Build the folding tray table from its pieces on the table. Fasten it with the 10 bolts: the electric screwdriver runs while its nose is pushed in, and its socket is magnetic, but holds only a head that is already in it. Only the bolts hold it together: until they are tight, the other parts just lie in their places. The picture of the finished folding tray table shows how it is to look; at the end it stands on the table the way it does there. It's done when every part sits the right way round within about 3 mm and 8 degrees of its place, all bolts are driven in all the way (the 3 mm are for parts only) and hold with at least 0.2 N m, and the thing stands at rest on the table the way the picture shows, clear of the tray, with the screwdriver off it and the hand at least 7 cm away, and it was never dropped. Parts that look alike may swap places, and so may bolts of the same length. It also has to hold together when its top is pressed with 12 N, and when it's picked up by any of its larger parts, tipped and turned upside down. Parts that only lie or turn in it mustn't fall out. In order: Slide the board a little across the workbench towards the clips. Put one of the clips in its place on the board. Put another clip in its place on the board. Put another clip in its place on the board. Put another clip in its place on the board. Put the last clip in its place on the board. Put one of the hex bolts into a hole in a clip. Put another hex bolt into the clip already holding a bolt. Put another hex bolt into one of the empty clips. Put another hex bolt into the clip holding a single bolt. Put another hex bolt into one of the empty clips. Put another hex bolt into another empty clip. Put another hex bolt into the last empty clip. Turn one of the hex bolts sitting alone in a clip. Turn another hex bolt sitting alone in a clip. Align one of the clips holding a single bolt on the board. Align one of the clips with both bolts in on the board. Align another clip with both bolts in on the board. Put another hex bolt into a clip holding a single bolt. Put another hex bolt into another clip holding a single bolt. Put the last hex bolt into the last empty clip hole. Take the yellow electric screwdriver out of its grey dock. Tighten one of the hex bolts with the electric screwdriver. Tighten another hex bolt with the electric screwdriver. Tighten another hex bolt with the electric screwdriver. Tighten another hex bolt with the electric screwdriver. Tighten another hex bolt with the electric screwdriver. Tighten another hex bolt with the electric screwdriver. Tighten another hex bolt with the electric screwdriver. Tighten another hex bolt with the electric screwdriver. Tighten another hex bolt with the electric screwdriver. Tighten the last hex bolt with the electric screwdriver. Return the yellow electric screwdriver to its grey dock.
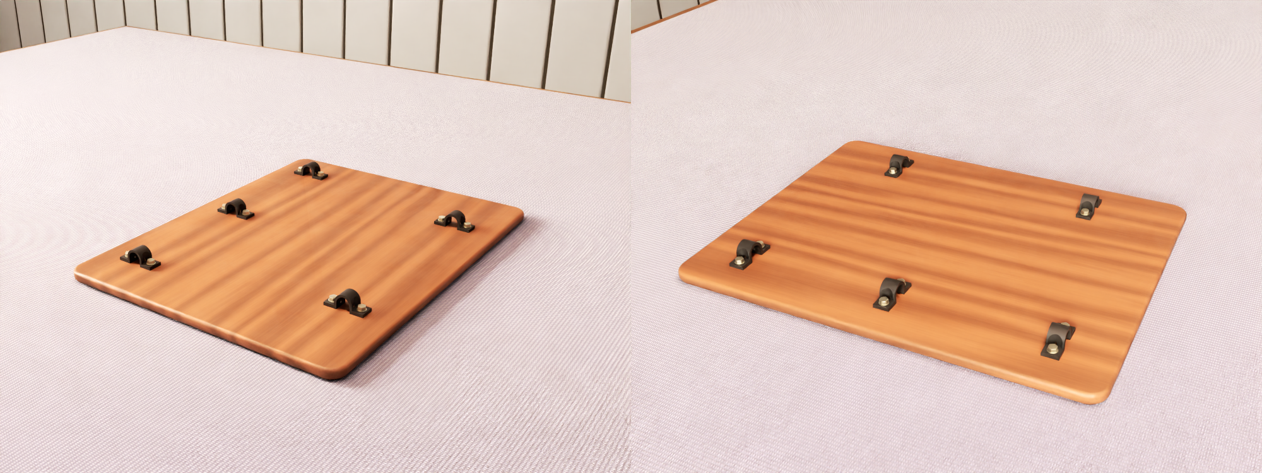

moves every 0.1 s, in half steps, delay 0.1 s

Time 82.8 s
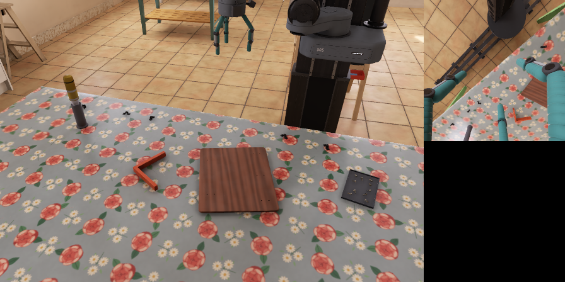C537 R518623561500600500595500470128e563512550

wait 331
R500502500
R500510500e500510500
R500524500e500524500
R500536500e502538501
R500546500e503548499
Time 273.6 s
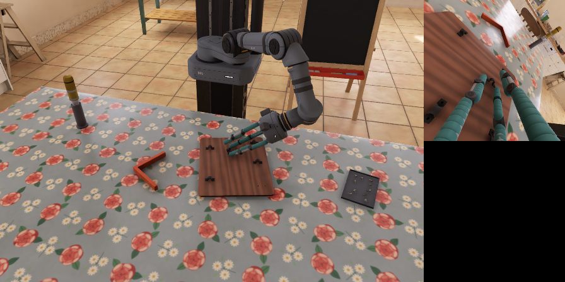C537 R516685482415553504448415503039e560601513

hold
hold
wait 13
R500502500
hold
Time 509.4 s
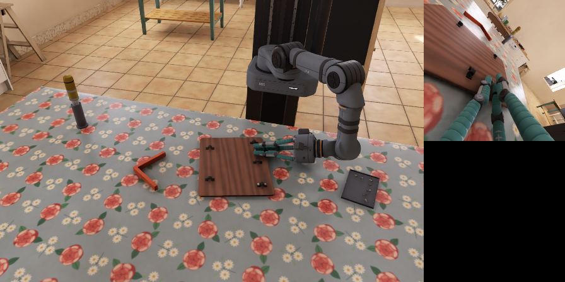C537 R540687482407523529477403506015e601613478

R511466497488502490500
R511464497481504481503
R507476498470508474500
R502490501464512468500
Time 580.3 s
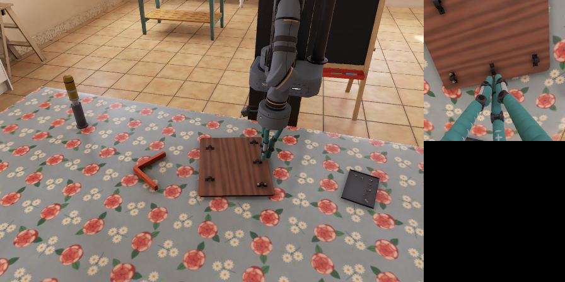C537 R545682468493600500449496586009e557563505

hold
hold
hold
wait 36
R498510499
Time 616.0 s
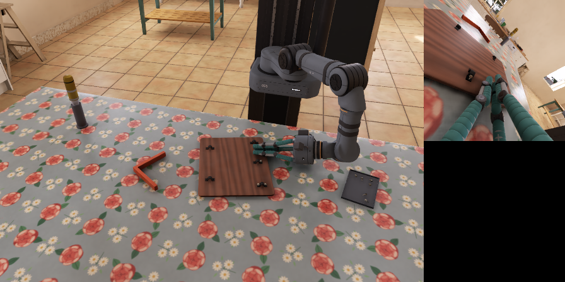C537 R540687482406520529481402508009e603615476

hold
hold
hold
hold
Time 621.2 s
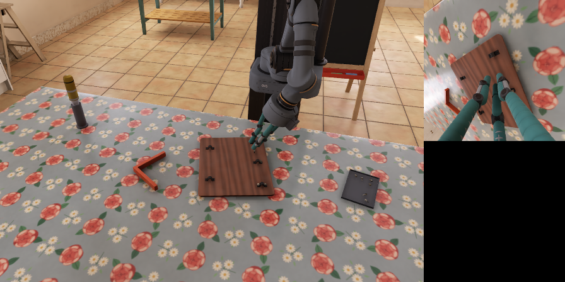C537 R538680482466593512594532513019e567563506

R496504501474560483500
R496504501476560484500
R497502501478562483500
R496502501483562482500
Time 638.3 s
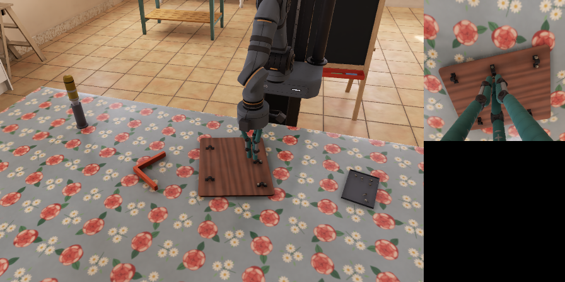C537 R535682469506600500551497414010e546566506

R500522500497500501500
R500518500
R500508500
hold
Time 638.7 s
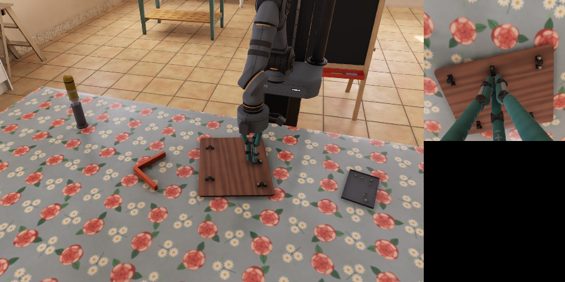C537 R535686469506600499551496414010e545567504

hold
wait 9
R500502500
R500506500e506508500
R500508500
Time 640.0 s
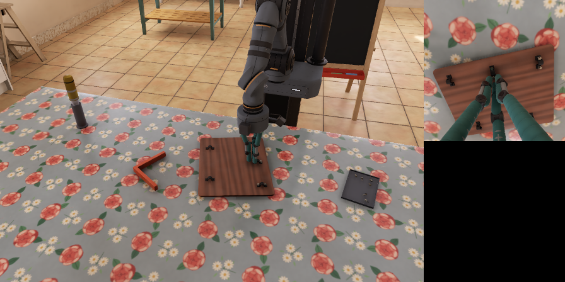C537 R535687469506600499551496414010e546567504

hold
hold
hold
hold
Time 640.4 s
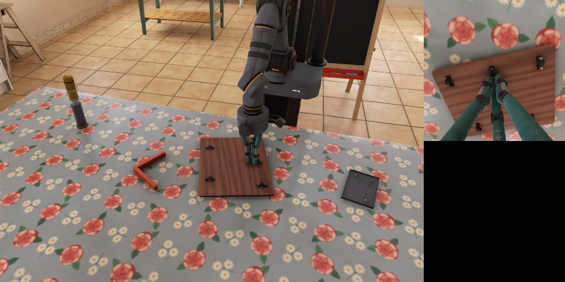C537 R535687469506600499551496414010e546568504

hold
hold
hold
hold
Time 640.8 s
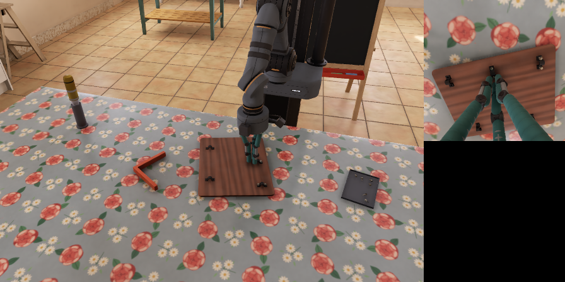C537 R535687469506600499551496414010e546568504

hold
hold
R500500500500500500508
hold
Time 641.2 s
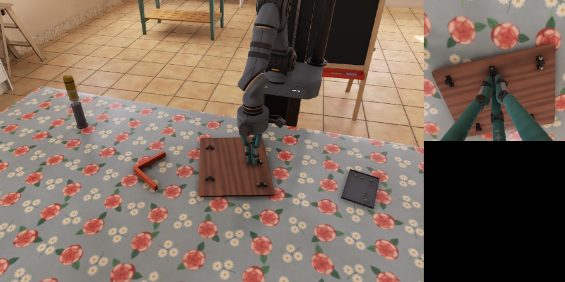C537 R535687469506600499551496414013e546568504

hold
hold
hold
hold
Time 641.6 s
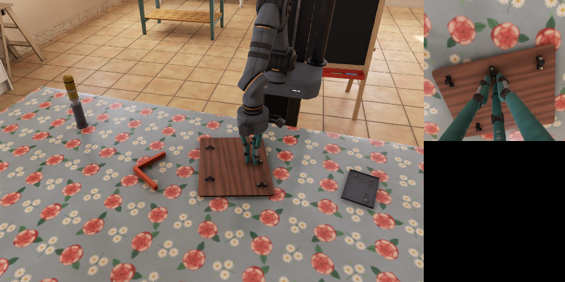C537 R535687469506600499551496414018e546568504

hold
hold
hold
hold
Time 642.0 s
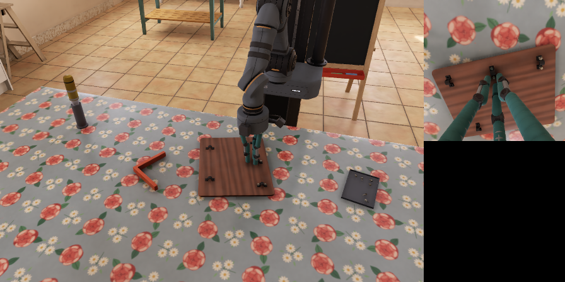C537 R535687469506600499551496414018e546568504

hold
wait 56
R500494500
R500480500
R514472494500494500500
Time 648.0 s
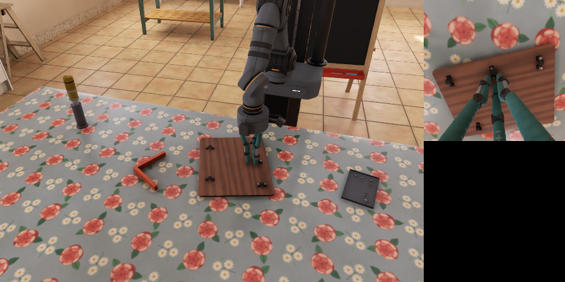C537 R534685468506600499551496414018e547567505

R539472483499484502500
R565480472499474502497
R584490466499466502500
R590500461499462502500
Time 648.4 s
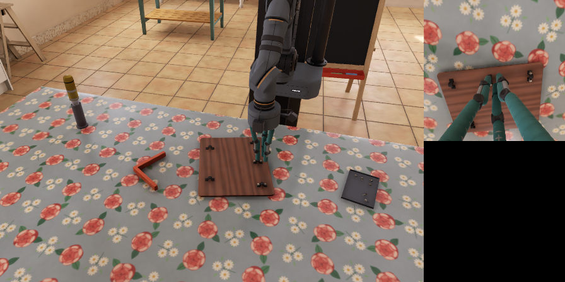C537 R547680463505600499565496424015e555566505

R590504459499460502500
R593504458497460501500
R597504457497460501500
R599504458497462501500
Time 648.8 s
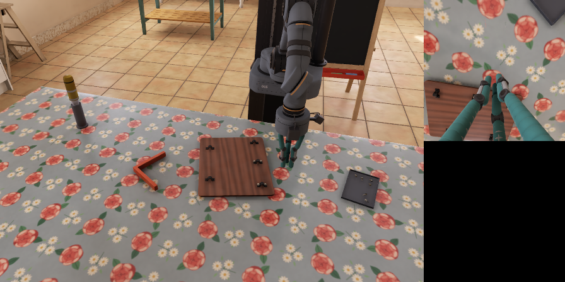C537 R570681453503600500587497450015e568569499

R595504457497462501500
R593502458497460501500
R594502456499460502500
R596502455499460502500
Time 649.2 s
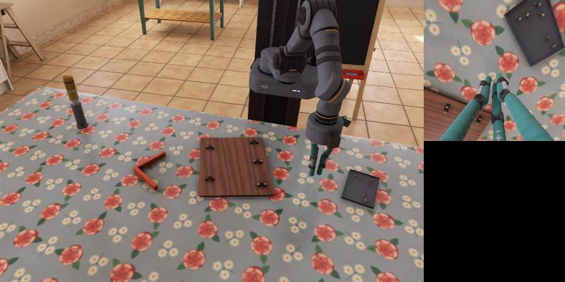C537 R588682445501600500597499474015e580574493

R598500455498460499500
R595500459498462499500
R590502459497462501500
R581506463497466501500
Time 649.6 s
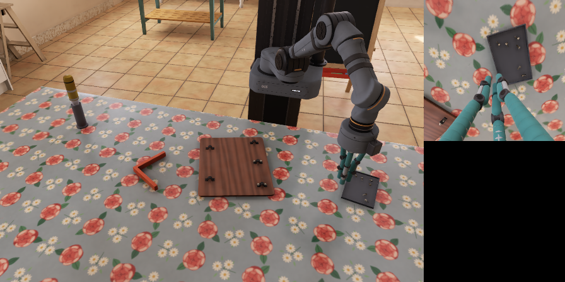C537 R609682436500600500600500504015e593583487

R567506467500472500500
R548504475500478500500
R533500483498486499500
R518498489498492499500
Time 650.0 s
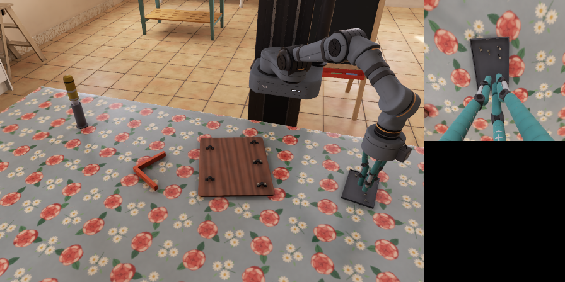C537 R620683431499600500598501521015e600592483

hold
R501500498
hold
hold
hold
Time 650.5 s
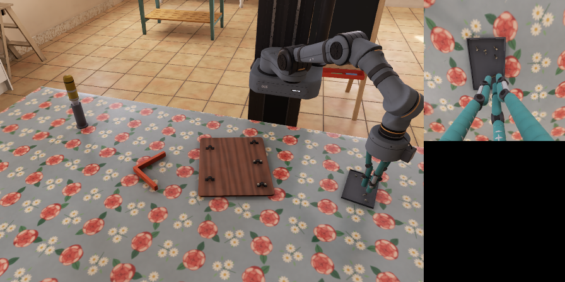C537 R621682430499600500598501522015e601593483

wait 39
R502506501
R504520501
R510538503499500497500
R510538503e495514494
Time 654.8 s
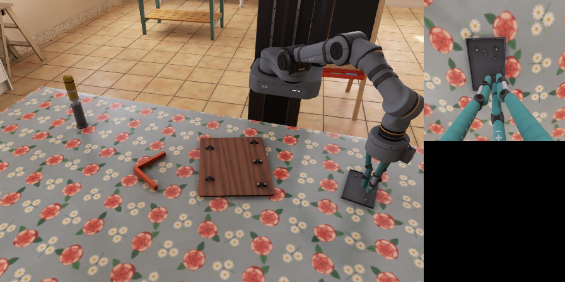C537 R622687431500600500598500522015e601594483

R506522502
hold
hold
R500500500
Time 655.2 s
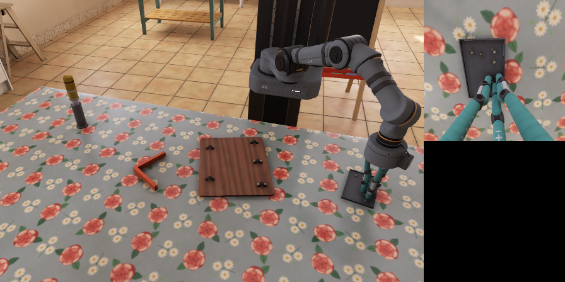C537 R623690431500600499598500522015e601596482

hold
hold
hold
hold
hold
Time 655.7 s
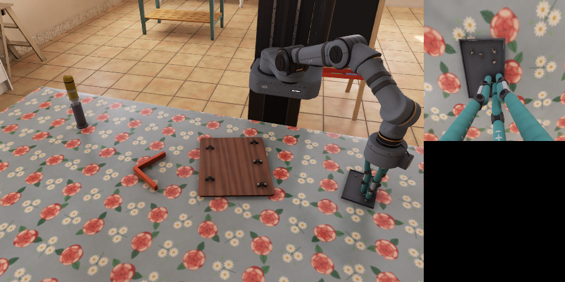C537 R622690431500600499598500522015e601596482

R500500500500500500493
hold
hold
hold
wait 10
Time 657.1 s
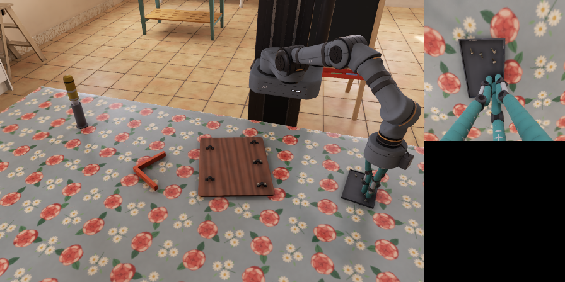C537 R622690431500600499598500522010e601596482

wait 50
R500494500
R501484498
R495472503501494503500
R479462512503480509500
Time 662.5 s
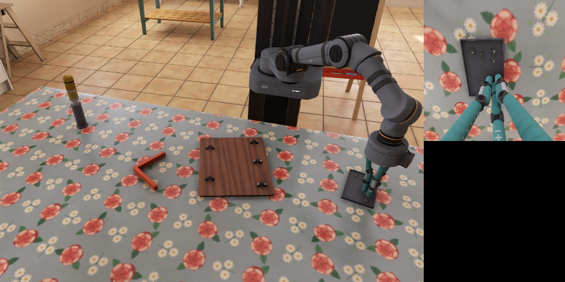C537 R621685431499600500597501525010e600594483

R463462524507466517500
R449476534512454523500
R441490540515446526500
R436498543521442527500
